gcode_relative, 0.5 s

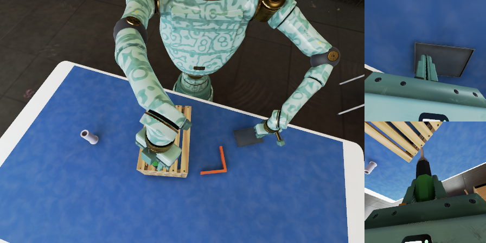R 674 -154 390, 24 -18 -96, 58 81 -1, 34. L 450 339 36, 1 0 -100, 13 -99 0, 2. Base. Camera 766 -79 910, -40 0 -92, -4 100 2

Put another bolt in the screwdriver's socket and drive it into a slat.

T1 G91 G1 X0.0 Y0.0 Z0.0 A0.0 B0.0 C0.0 S24.0
T2 G91 G1 X2.9 Y-16.6 Z30.3 A0.7 B-7.7 C-15.9 S0.0
